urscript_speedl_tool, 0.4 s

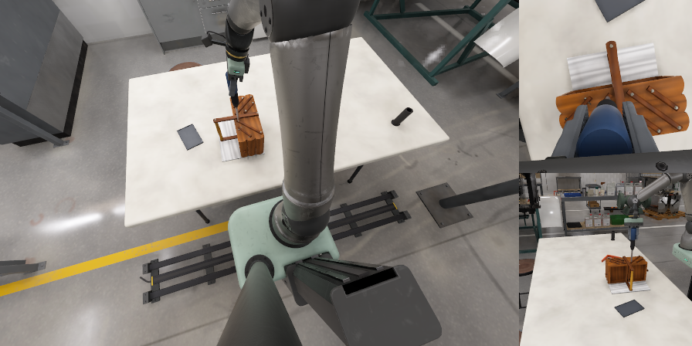R -103 458 543, -26 97 -3, -13 0 99, 34. Base. Camera 795, 0 91 40, 100 0 0

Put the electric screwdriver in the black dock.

speedl(in_tool([0.007, 0.000, -0.032, 0.00, 0.00, 0.00]), a=5)
rq_move(199)
set_base([0.000, 0.000, 0.000])
